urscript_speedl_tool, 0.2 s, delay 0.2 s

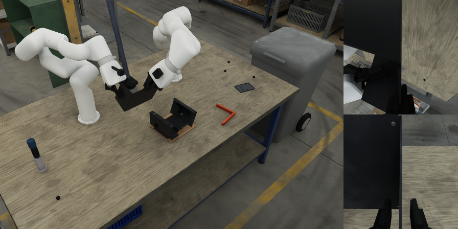R -231 857 1159, 43 76 -49, -75 0 -66, 26. L -95 808 1141, -66 75 2, 56 50 -66, 1. Camera 1172, 1 65 76, 100 -1 0

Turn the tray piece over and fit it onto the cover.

speedl(in_tool([0.001, 0.007, -0.128, 0.00, 0.00, 0.00]), a=5) # right
rq_move(181) # right
speedl(in_tool([0.000, 0.000, 0.000, 0.00, 0.00, 0.00]), a=5) # left
rq_move(255) # left
